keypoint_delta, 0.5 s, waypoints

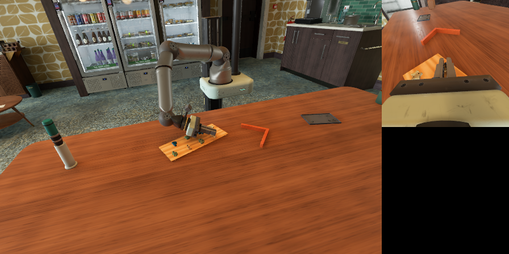R 67 488 733, 93 34 -10, -11 0 -99, 6. Base. Camera 522, -4 53 85, 100 8 0

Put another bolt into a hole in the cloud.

R501504500498503496499503505 B500500500
